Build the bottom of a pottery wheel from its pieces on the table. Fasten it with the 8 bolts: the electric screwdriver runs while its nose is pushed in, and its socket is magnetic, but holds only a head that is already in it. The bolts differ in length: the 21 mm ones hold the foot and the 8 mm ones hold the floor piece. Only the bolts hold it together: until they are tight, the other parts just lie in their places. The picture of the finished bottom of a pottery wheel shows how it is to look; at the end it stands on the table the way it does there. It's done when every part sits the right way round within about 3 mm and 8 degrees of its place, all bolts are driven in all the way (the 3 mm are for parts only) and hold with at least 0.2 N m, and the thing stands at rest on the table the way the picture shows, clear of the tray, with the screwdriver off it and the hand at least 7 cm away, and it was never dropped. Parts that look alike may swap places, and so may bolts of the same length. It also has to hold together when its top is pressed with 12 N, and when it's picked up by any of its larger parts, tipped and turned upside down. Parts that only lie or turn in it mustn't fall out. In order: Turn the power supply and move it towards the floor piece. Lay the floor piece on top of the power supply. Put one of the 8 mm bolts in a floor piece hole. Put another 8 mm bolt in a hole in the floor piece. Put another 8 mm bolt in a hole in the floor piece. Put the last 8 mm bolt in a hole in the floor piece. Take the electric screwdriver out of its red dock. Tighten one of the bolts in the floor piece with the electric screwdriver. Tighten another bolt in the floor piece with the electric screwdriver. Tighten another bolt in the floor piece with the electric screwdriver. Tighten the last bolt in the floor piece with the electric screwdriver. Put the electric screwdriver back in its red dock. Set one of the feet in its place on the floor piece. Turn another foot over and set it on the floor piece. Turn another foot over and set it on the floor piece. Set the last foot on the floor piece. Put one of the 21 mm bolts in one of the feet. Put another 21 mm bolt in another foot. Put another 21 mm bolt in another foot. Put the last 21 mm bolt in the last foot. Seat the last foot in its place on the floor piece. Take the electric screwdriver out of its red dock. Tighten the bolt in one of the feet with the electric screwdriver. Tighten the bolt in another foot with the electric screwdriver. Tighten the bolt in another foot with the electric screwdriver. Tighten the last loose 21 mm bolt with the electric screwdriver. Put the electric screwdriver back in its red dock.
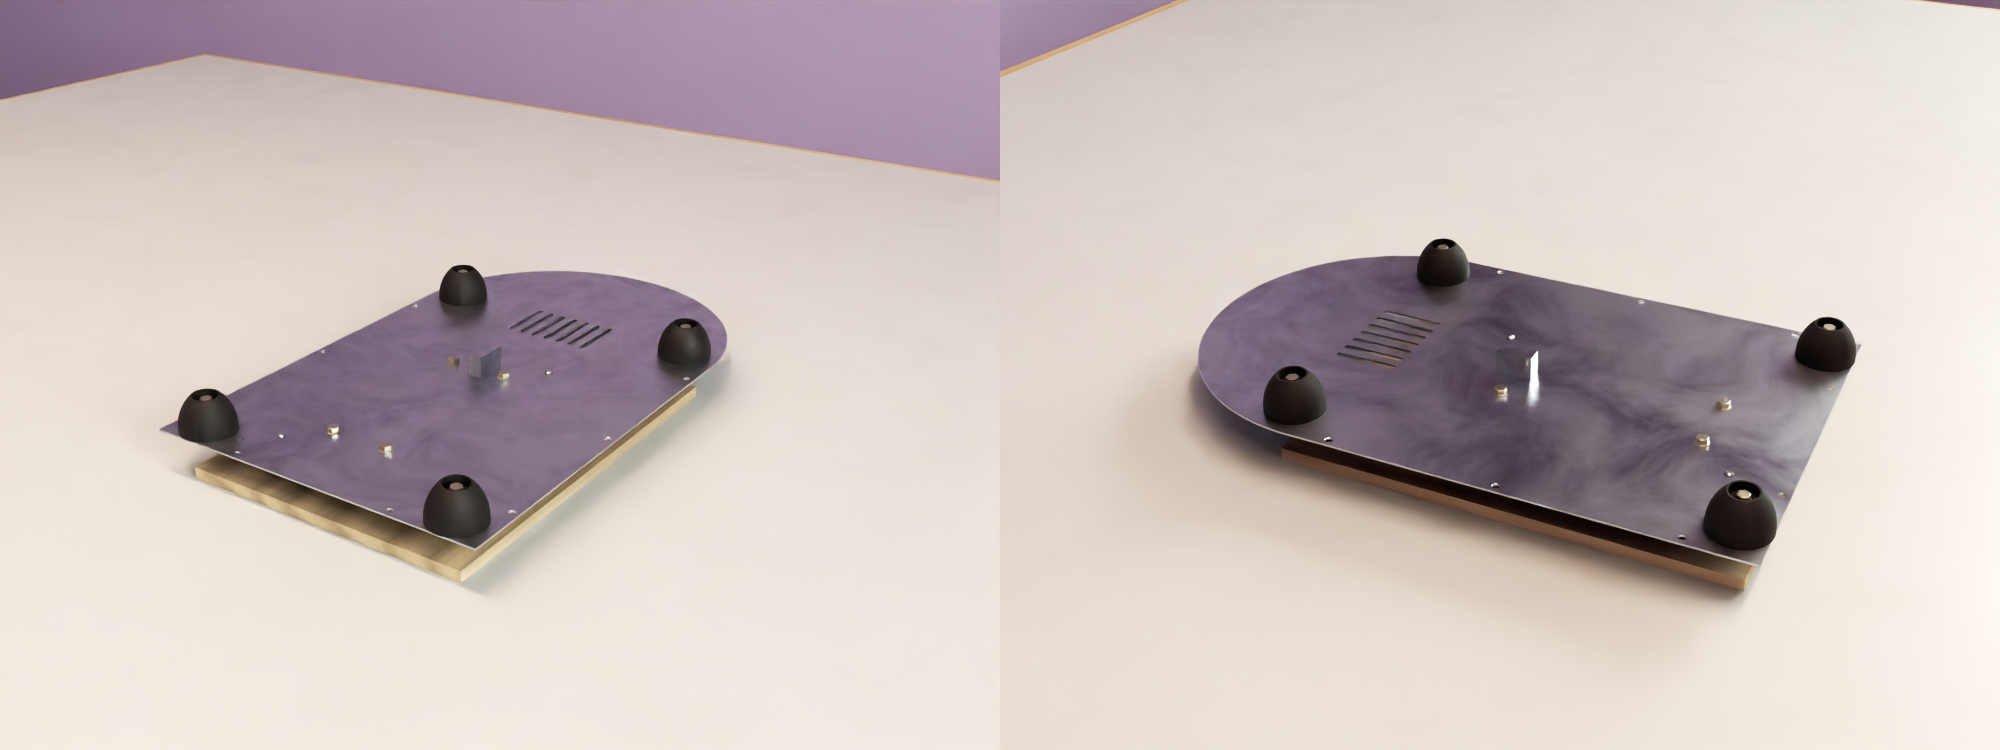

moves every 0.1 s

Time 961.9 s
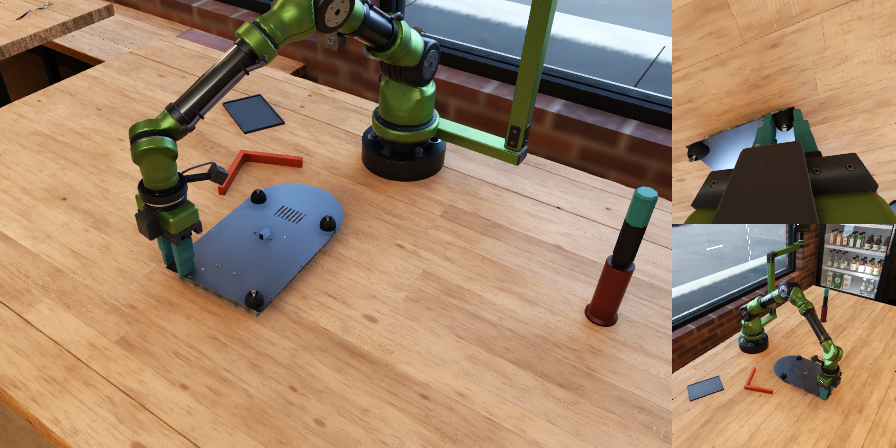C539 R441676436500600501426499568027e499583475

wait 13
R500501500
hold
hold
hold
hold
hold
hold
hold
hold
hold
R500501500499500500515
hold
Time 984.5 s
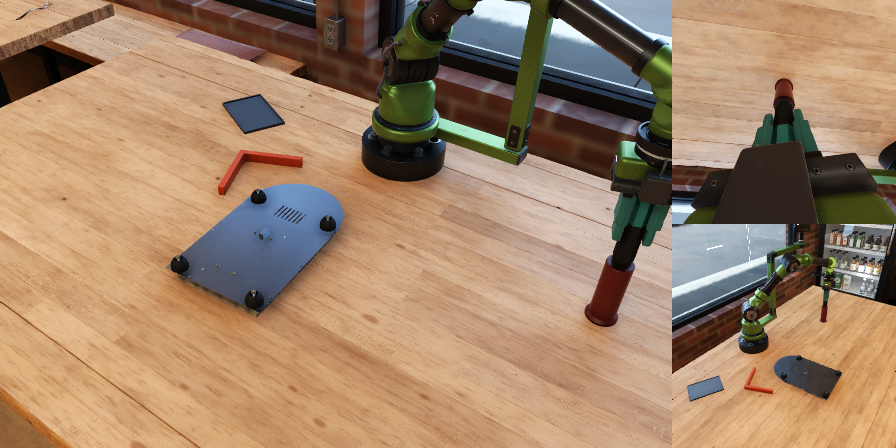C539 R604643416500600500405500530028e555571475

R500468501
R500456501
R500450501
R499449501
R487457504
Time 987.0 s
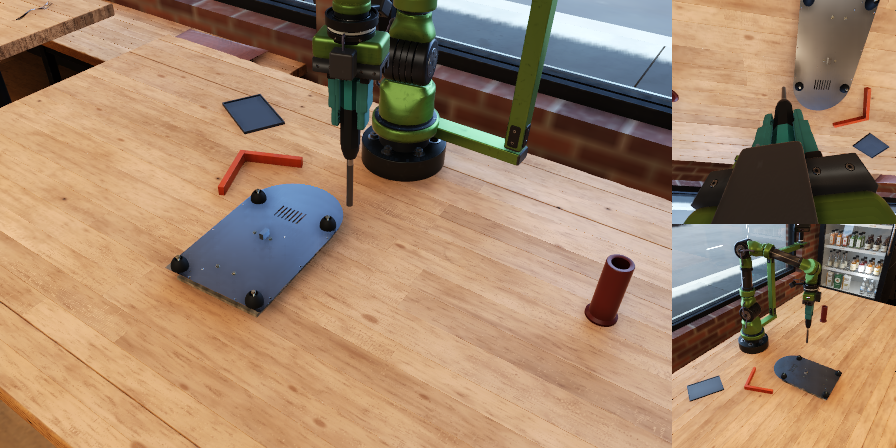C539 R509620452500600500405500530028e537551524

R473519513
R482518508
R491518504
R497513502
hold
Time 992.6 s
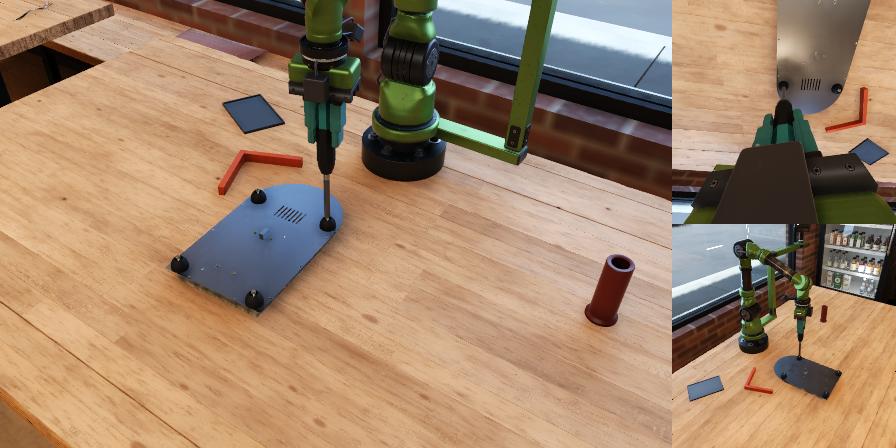C539 R500633461500600500405500531028e537551525

R502501500
R503501501
R503501502
R502501503
R499501503
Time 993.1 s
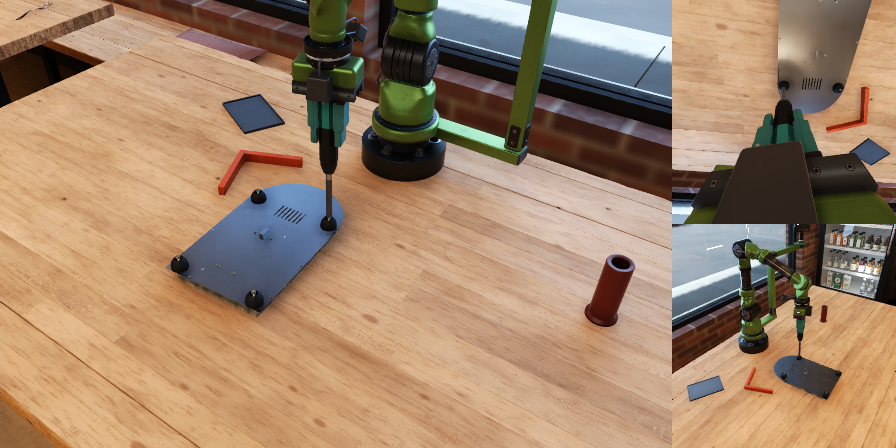C539 R501633462500600500405500530028e538551526

R497501502
R497499501
R497499501
R497499500
R498499498
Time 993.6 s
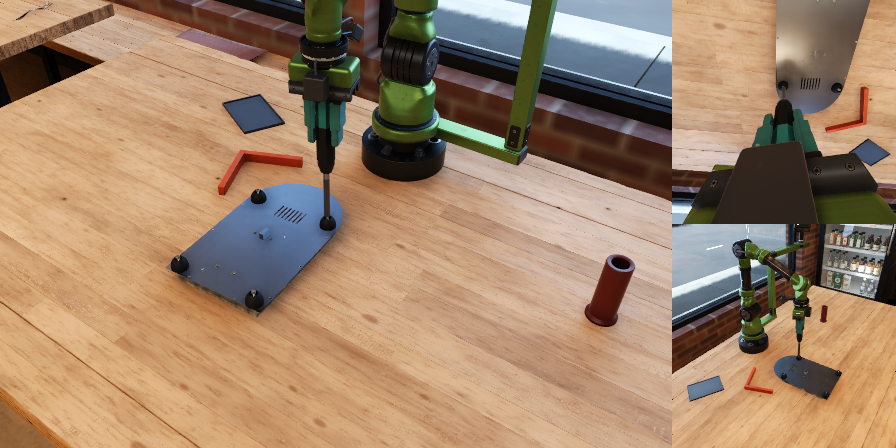C539 R499633462500600499405500530028e537551526

R499499497
R499499497
R501499497
R502499497
R503499499
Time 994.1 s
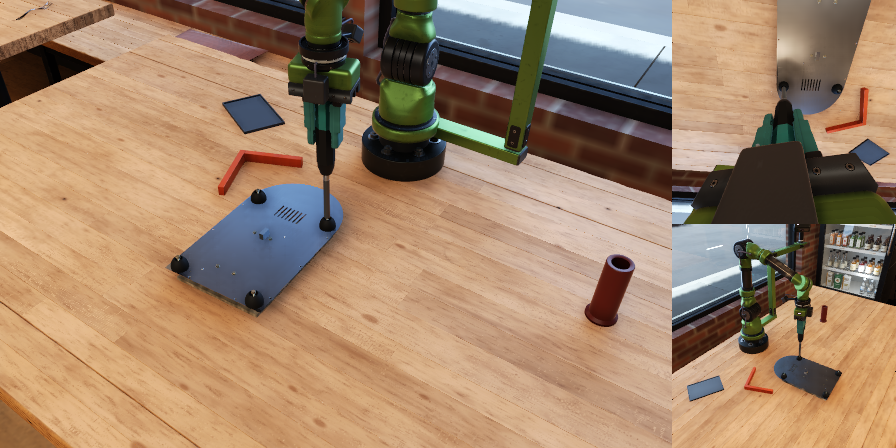C539 R500633461500600500405500530028e537551524

hold
R501499502
R499499503
hold
hold
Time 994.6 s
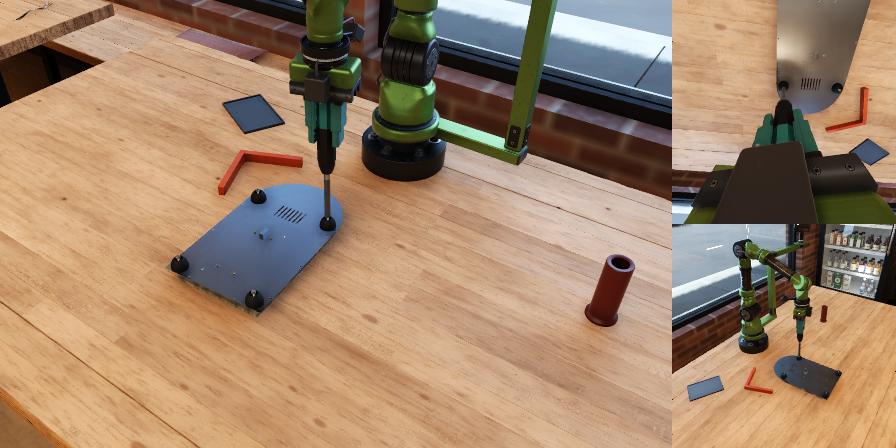C539 R500633462500600500405500530028e537551525

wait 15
R501500499
hold
hold
R500500500
R500502500
R500503500
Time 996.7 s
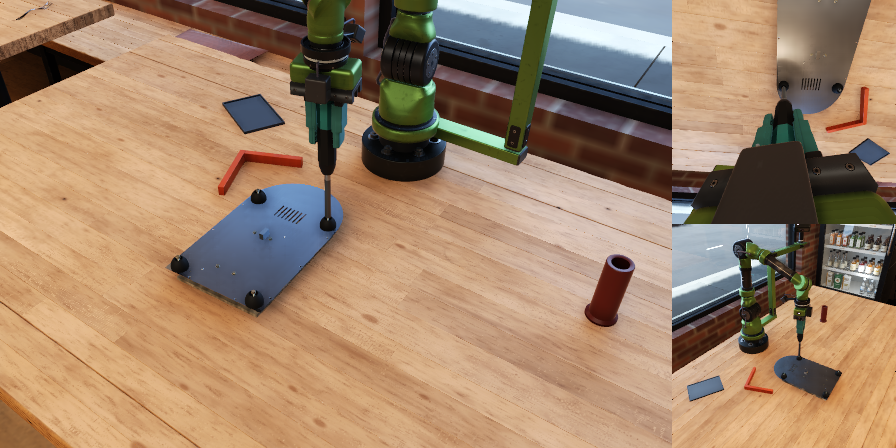C539 R500633461500600500405500530028e537551525

R500505500
R500506500
hold
R500504501
hold
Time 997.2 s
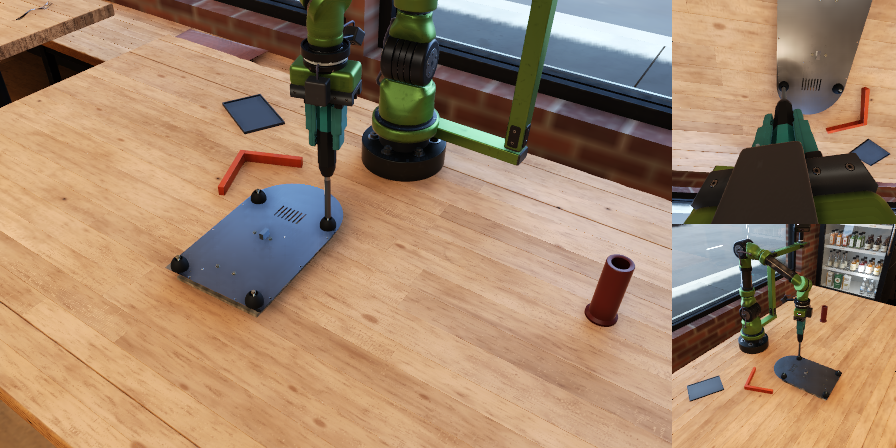C539 R500634461500600500405500530028e537551525

hold
R500504500
hold
hold
hold
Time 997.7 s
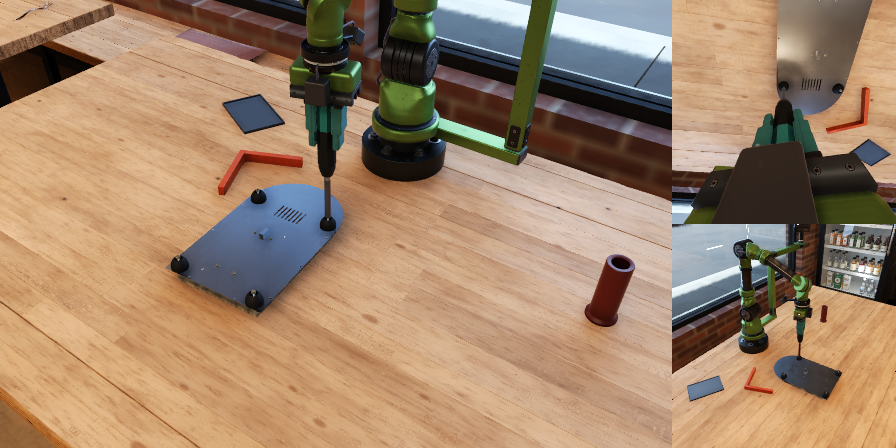C539 R500634461500600500405500530028e537551525

hold
R500504501
hold
R500504500
R500504500
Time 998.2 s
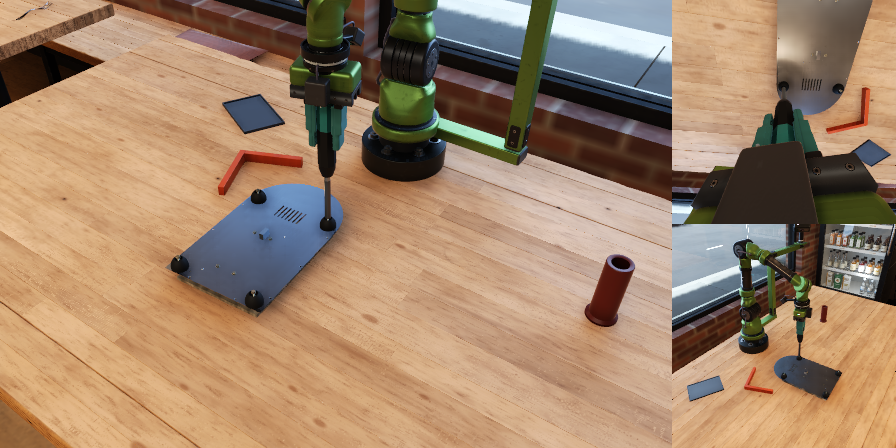C539 R500635461500600500405500530028e537551525

hold
hold
hold
R500504500
hold
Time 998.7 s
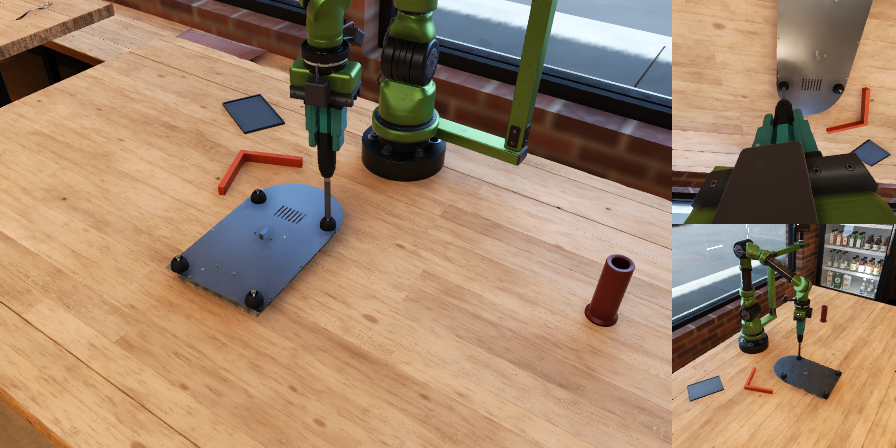C539 R500635461500600500405500530028e537551525

hold
R500504500
hold
hold
hold
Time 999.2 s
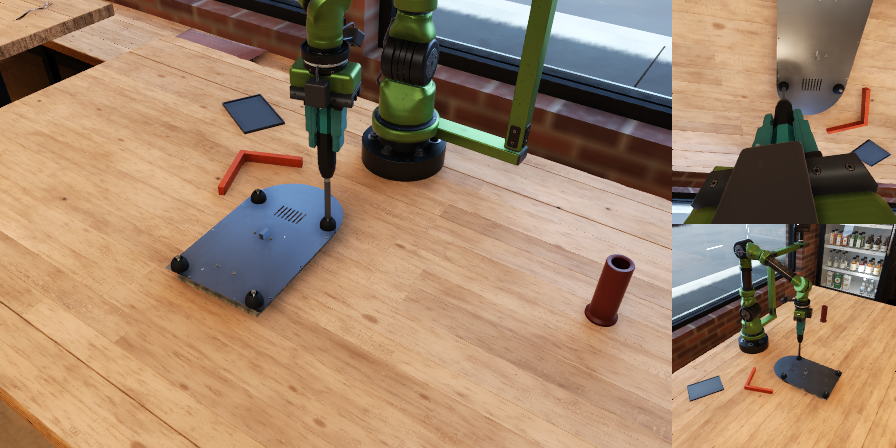C539 R500635461500600500405500530028e537551524

R500504500
hold
hold
R500504501
hold
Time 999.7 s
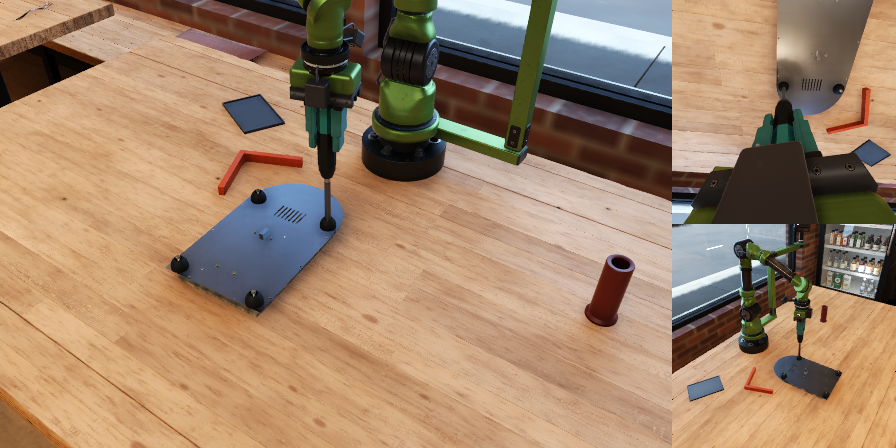C539 R500635461500600500405500530028e537551524

hold
R500504500
hold
hold
R500504500
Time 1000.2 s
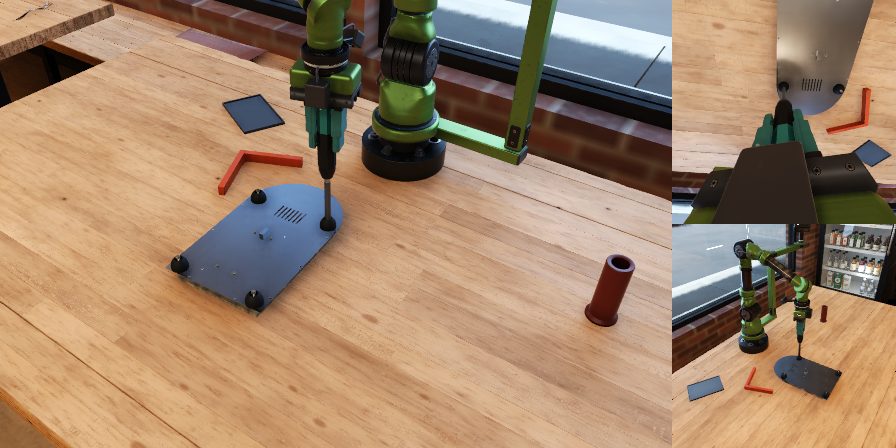C539 R500635461500600500405500530028e537551524

hold
hold
hold
hold
R500504500
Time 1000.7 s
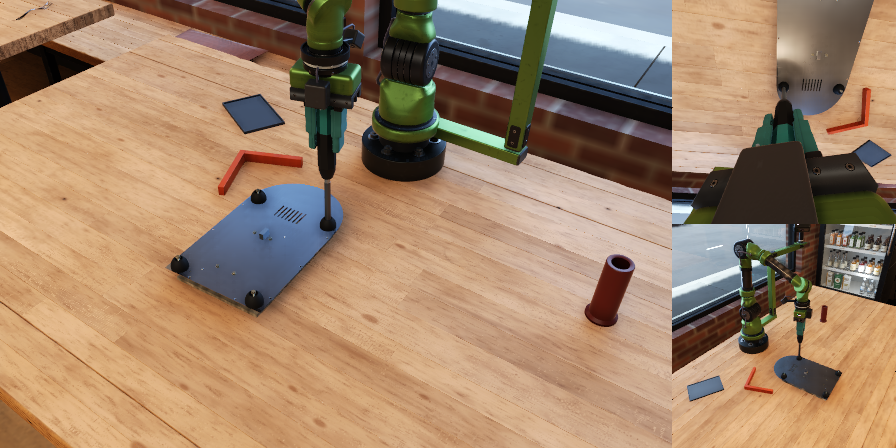C539 R500635461500600500405500530028e537551524

hold
hold
hold
R500504500
hold
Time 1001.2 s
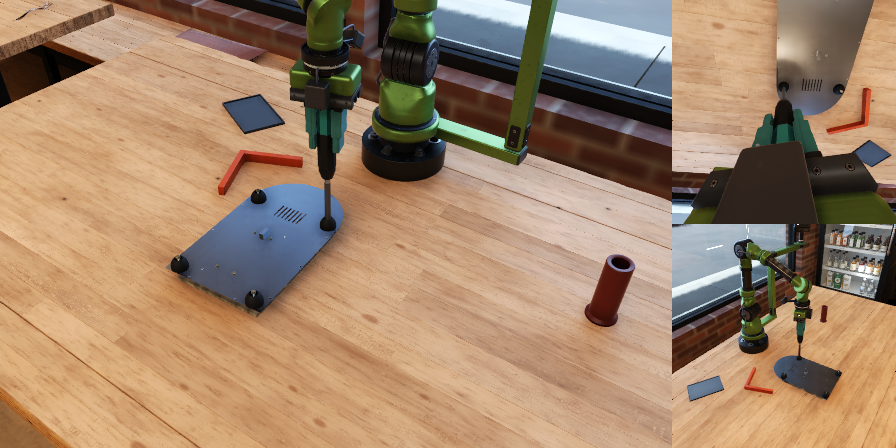C539 R500636461500600500405500530028e537551524

hold
hold
hold
hold
hold
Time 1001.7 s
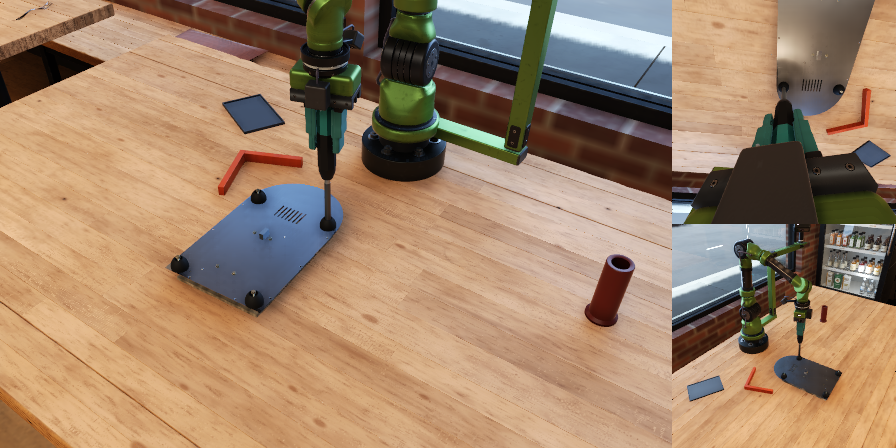C539 R500636461500600500404500529028e537551524

hold
hold
hold
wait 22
R500497500
R500487501
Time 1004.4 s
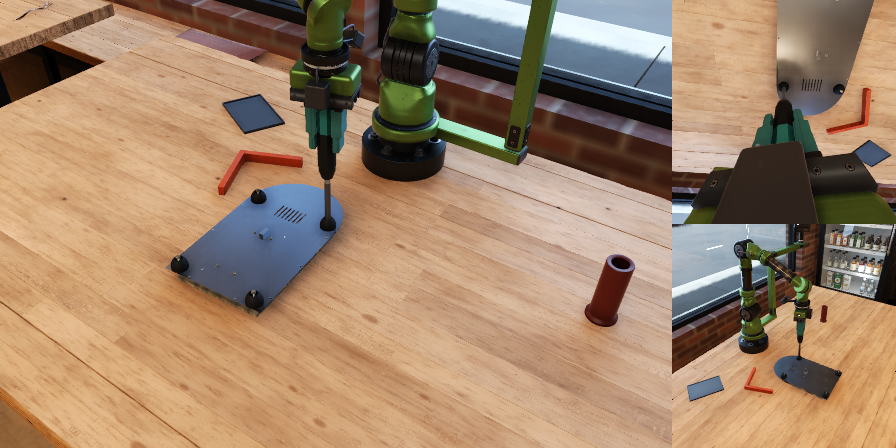C539 R500635461500600500405500530028e537551524

R493478503
R479472505
R465476509
R456485513
R453493517
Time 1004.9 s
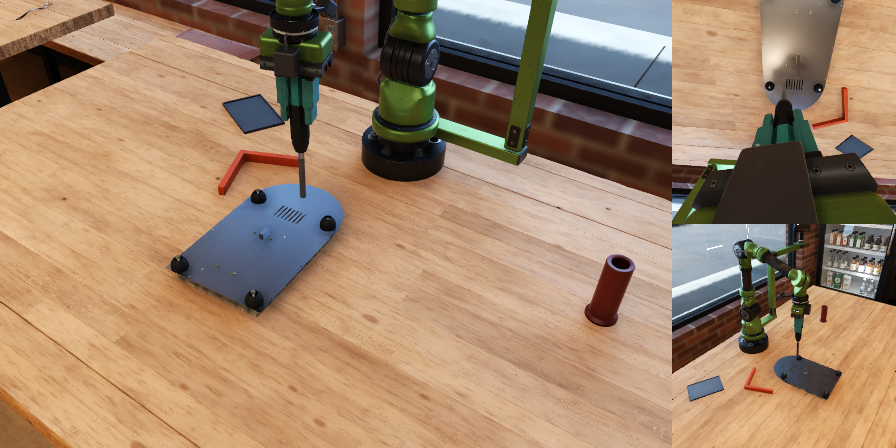C539 R487624465500600500405500530028e536551524

R453498521
R459502522
R467506519
R478510513
R489515507
